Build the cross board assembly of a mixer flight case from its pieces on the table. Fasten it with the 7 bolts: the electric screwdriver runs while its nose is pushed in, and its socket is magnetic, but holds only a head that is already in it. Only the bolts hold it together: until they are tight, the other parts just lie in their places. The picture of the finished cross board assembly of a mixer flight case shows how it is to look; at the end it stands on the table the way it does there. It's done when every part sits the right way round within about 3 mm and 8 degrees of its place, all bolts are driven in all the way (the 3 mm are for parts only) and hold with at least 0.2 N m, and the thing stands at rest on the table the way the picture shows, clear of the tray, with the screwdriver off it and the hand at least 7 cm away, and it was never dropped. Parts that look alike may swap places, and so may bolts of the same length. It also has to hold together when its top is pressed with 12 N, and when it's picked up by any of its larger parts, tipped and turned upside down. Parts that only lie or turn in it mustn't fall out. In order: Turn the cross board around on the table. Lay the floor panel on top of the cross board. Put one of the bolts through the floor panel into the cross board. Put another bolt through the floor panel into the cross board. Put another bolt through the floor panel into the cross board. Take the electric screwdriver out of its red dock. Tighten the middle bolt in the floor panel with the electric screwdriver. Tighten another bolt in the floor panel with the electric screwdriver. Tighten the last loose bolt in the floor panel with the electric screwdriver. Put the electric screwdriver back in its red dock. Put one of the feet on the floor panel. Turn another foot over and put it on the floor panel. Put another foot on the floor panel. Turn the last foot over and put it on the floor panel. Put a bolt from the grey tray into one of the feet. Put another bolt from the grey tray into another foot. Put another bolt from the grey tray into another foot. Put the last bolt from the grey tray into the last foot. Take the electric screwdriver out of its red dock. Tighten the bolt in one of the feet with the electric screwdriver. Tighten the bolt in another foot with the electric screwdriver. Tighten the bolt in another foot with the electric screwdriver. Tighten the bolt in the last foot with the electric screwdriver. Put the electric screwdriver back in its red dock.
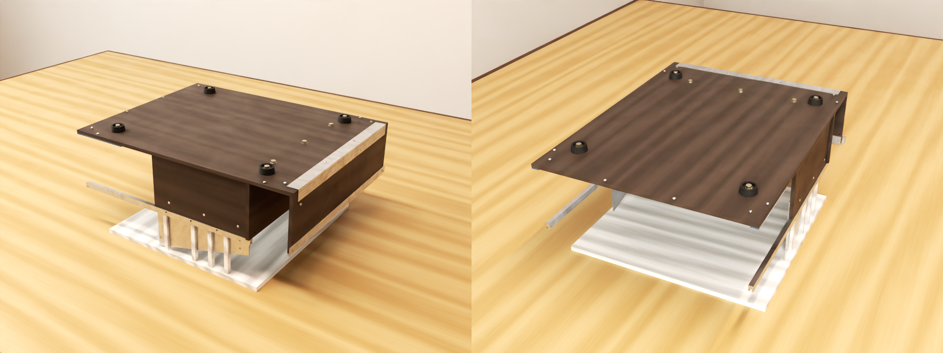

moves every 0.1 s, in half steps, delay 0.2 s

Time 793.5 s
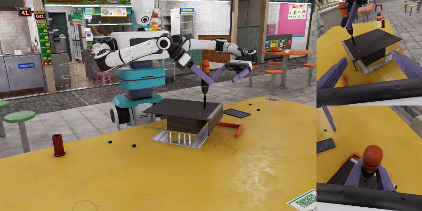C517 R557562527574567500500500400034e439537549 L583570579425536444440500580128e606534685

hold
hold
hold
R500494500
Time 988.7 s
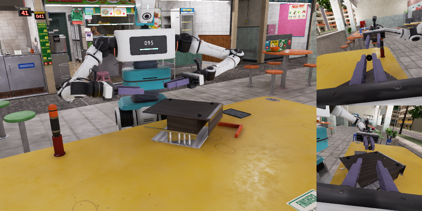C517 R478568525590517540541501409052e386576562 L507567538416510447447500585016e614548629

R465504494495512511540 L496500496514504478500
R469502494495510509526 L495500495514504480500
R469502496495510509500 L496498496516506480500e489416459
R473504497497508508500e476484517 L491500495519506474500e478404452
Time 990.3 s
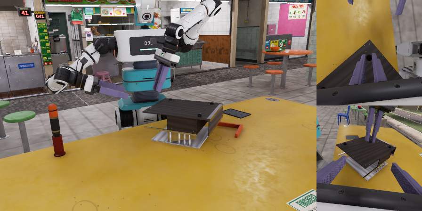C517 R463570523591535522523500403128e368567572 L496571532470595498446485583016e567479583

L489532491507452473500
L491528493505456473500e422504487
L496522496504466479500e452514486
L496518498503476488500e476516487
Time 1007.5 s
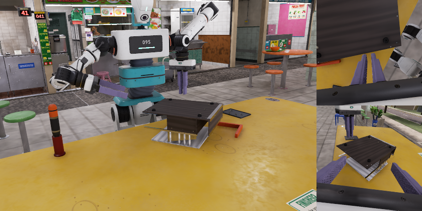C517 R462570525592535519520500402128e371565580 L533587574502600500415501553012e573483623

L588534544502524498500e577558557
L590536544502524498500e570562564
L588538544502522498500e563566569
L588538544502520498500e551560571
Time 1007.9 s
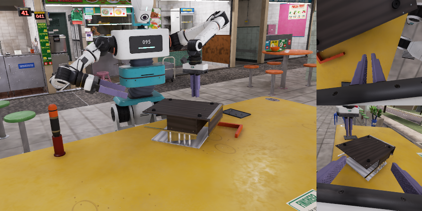C517 R463570525592535518519499402128e370564580 L548593582502600500425502566012e591495635

L586538542502520498500e541556572
L586540542504520498500
L587540540502520498500e524544570
L587538540502520498500e520546570
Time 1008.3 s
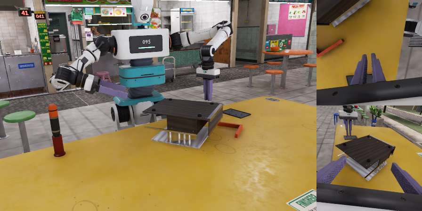C517 R463570525592535518519499402128e370564580 L570602593503600501438501579012e603508651

L587538540502520496500
L585538540502520496500
L579536537502520498500
L572534532502520500500e501528544
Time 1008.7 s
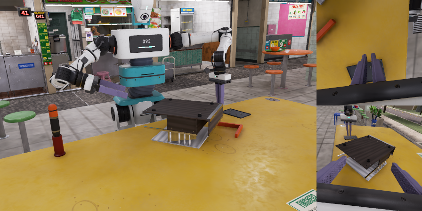C517 R463570525592535518519499402128e370564580 L589611602505600502451501587012e607517666

L559526525502516498500
L544518517502510498500
R498498500500500500500 L529512511
L519514510500502500500
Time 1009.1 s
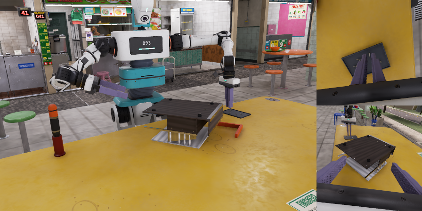C517 R463570525592535518519499402128e370566580 L603617608506600502463500593012e608523676

L511514507
L504512502
L500508498
L500506498
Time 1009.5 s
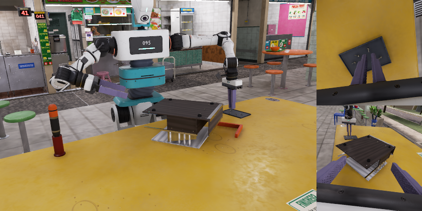C517 R463570525592535518519499402128e370565580 L607620610506600502464500593012e608524677

L500504500
hold
hold
hold
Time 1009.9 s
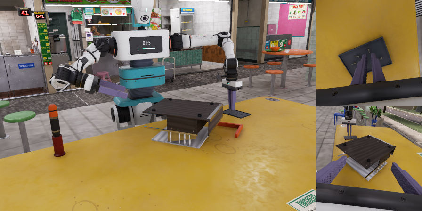C517 R463570525592535518519500402128e370565580 L607621610506600502464500593012e608524677

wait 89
L496504498
L487510495
L483514494
L483516494e501512490
L488516497
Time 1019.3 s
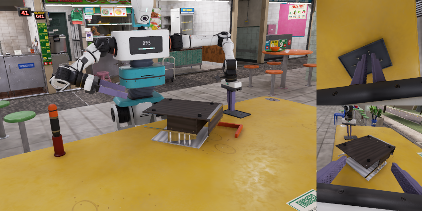C517 R463570525592535518519499402128e370565580 L605623609506600502464500593012e608524676

L494514501
R500498500 L500510498
L502510500
L502508500
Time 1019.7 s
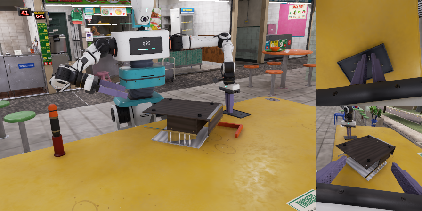C517 R463570525592535518519499402128e370566579 L603626609506600502464500593012e608526674

L500504500
L498502500
L498502500
hold
L500502502500500500488
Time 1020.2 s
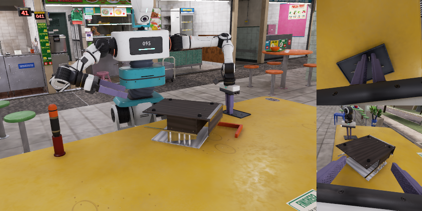C517 R463570525592535518519499402128e370566579 L603627609506600502464500593012e608526673

hold
hold
hold
hold
hold
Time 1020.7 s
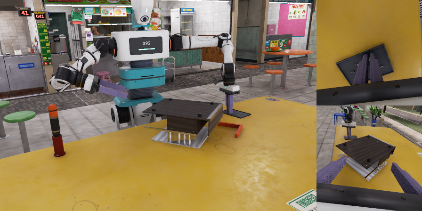C517 R463570525592535518519499402128e370566579 L603627609506600502464500593006e608526674

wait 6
L502498500
L504490502
L509486505
L513490511
L515500510
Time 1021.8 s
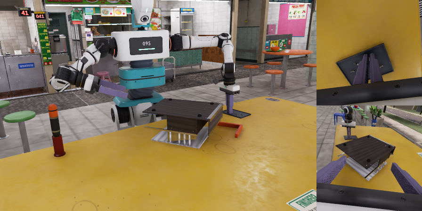C517 R463570525592535518519500402128e370566579 L604626609507600502464500593006e608526674

L511508507
L504510504
L502508502
L500506500
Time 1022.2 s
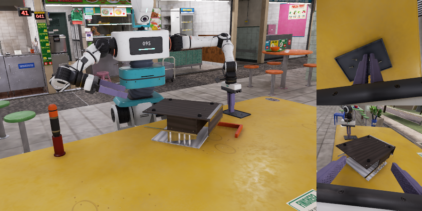C517 R463570525592535518519499402128e370566579 L606626611506600502464500593006e608526677

L500504498
L500502498500500500514
L500502498500500500506
hold
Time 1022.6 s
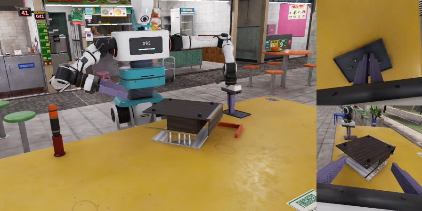C517 R463570525592535518519499402128e370566579 L607627611506600502464500593006e608527676

L500502500
hold
hold
hold
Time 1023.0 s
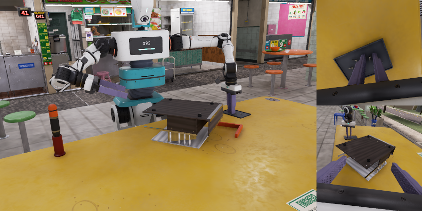C517 R463570525592535518519499402128e370566579 L607627611507600502464500593020e608526676

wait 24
L494498497
L487496495
L487496493
L489496495
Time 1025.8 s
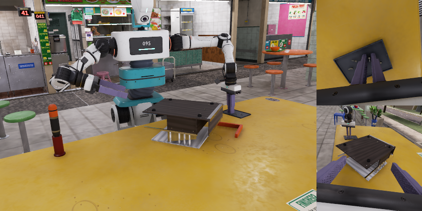C517 R463570525592535518519499402128e370566579 L606627611506600502464500593012e608526676

L494500497
L498504498
hold
L500504502
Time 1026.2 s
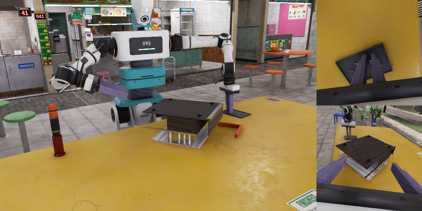C517 R463570525592535518519499402128e370566579 L604627610507600502464500593012e608526675

hold
L500502502
L500502502500500500488
hold
hold
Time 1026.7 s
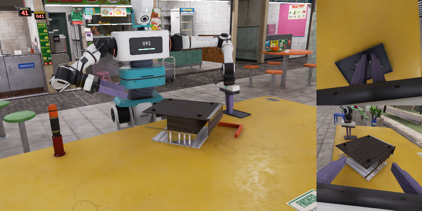C517 R463570525592535518519499402128e370566579 L604627610506600502464500593012e608527675

hold
hold
hold
hold
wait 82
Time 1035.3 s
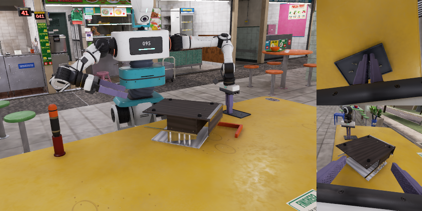C517 R463570525592535518519499402128e370566579 L604627610506600502464500593006e608527675

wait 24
L500496500
L500486500
L495470495
L486456486
L473450477497500506500
L460448466492498515500
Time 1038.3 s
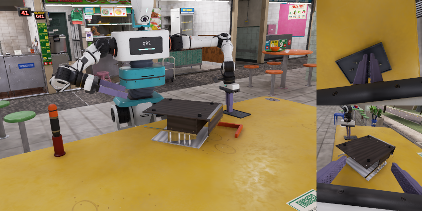C517 R463570525592535518519499402128e370566579 L603624610507600502464501593006e608526676

L447450460489496523500
L436448449487496526500
L431446442485496526500
L430444438485496526500e499484478
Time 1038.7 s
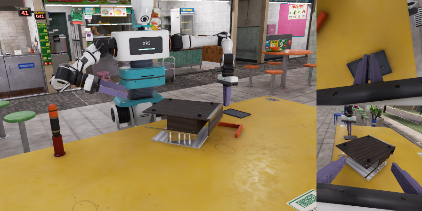C517 R463570525592535518519499402128e370566579 L595613603497600497463502593006e608524676

L432444440487496526500
L433442442487496526500
L431444442487496526500
L429448442487496526500
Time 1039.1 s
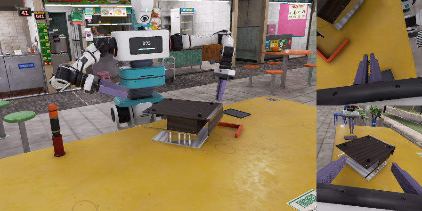C517 R463570525592535518519499402128e370565580 L580601590479597486459504591006e608521672

L427452442485496528500
L424456438485496530500
L422460437485496530500e496500466
L420464435485496530500
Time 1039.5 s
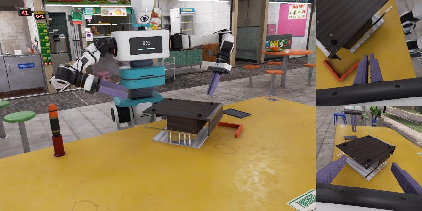C517 R463570525592535518519500402128e370566580 L565589578461589476456504590006e607521666

L420468433485496528500
L419476431487496528500
L417482429487496528500
L417490429487496528500
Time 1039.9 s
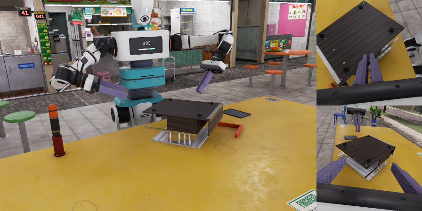C517 R463570525592535518519499402128e370566579 L547581564444576467452503588006e606522657

L417498429487496528500e481534444
L421506429487496528500
L421508429487496528500
L419512431487498528500
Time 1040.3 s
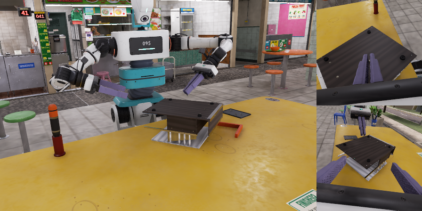C517 R463570525592535518519499402128e370566579 L529579548430559460450500587006e603528645

L422512435489498525500
L429510442489496523500
L442510452490496519500
L457508463494498515500
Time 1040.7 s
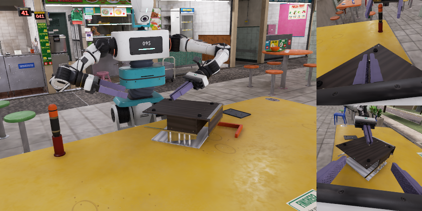C517 R463570525592535518519499402128e370566579 L512581533421541455449497586006e595542632

L469508473495500511500
L478506482497500508500
L484504488497498506500
L489500491
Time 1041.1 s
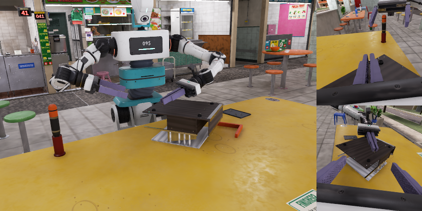C517 R463570525592535518519499402128e370566579 L502582525417528452449495586006e586552625

L493502495498500502500
L495502495
L496502496
hold
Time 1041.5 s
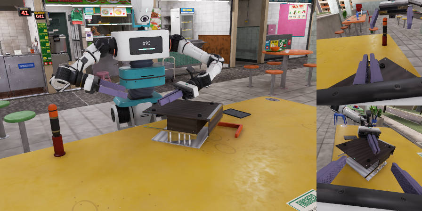C517 R463570525592535518519499402128e370566579 L499583523417525451448495585006e584555624

hold
hold
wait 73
L496500504
L489502513502502502500
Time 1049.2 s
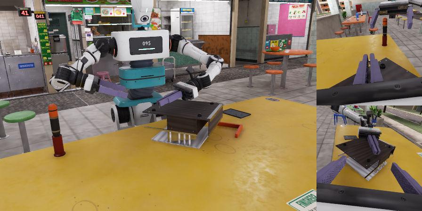C517 R463570525592535518519499402128e370566579 L498583522416525451448495585006e583556624

L482504522502504504500
L477506525502506504500
L477506525504506502500
L480504520504506502500
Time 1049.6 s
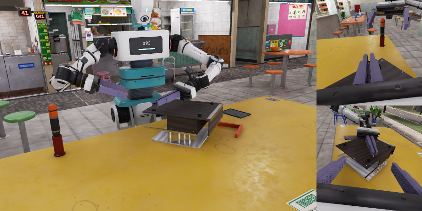C517 R463570525592535518519499402128e370566579 L496584526415524453450493586006e584556625

L488504514
L491508509
L496508504
L500506500
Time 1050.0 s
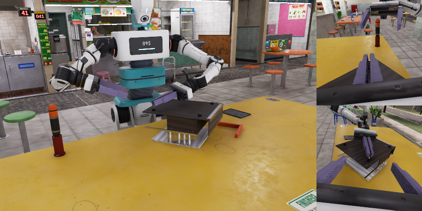C517 R463570525592535518519499402128e370566579 L492585529413524456453491588006e584557625

L500506498
hold
L500502500
L500502500
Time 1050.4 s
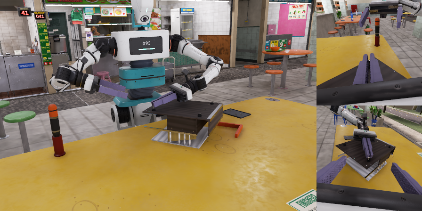C517 R463570525592535518519499402128e370566579 L492586530413524456453491588006e583558625

hold
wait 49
L502502500
L502502500500498500500
L502502500
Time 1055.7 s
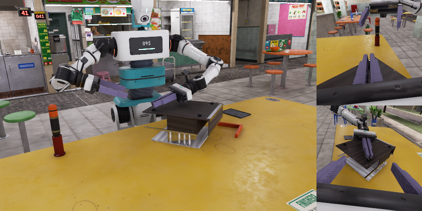C517 R463570525592535518519499402128e370566579 L492586530413524456453491588006e583558625

L500502502500498500500e502492502
L500502500500498500500
L500500500500496500500
hold
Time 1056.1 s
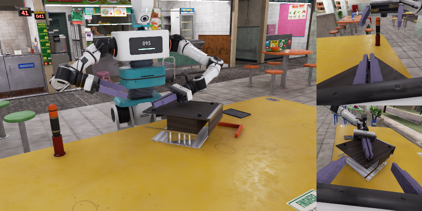C517 R463570525592535518519500402128e370565580 L492587530414524455452491587006e583558626

L500502500500498500500
L500500500500498500500
L500500500500496500500
hold
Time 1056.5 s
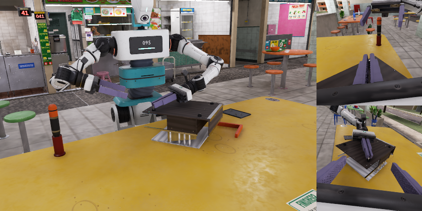C517 R463570525592535518519500402128e370565580 L492587530415524453450491586006e584557626

L502500500500498500500
L502500500500498500500
L500502500500496500500
hold
